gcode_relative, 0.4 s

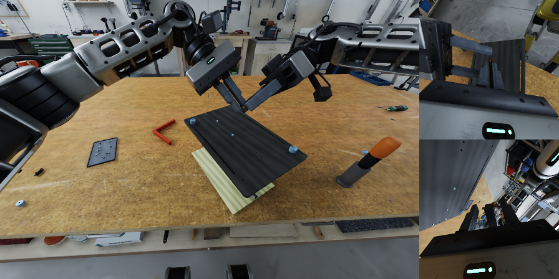R 406 -100 283, -37 78 -50, -81 0 59, 49. L 408 -80 284, -46 -61 -65, -38 79 -48, 6. Base. Head -2 42. Camera 124 -3 438, 74 -3 -67, -3 -100 0

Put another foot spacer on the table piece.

T1 G91 G1 X13.9 Y-42.6 Z5.6 A-4.5 B2.0 C-2.9 S49.3
T2 G91 G1 X-1.1 Y0.5 Z-2.2 A6.6 B-3.5 C1.4 S0.3
